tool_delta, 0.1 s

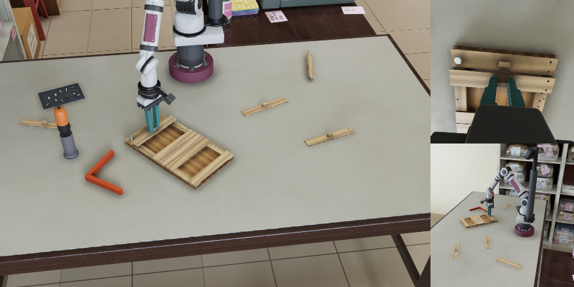R -208 1089 1273, -1 100 0, 66 0 75, 17. Camera 1130, 0 67 74, 100 1 0

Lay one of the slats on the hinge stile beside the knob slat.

R500500504500499500483
